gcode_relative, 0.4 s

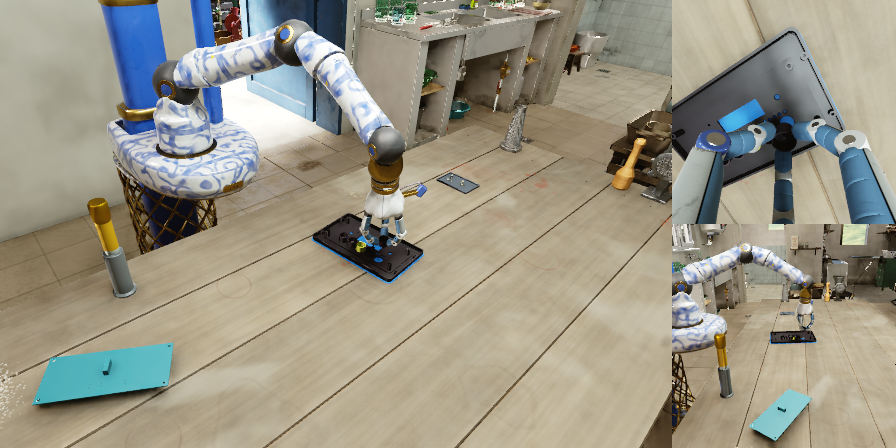R 611 211 69, -2 14 -99, 60 -79 -12, 20, tips 0 -18 146, 16 8 145, -16 8 146. Base. Camera 1139 -445 679, -60 56 -57, 67 75 4

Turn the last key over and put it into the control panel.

G91 G1 X0.2 Y-0.3 Z-2.3 A0.0 B0.0 C0.0 S4.8
M100 (index) 0.8 -0.6 0.9
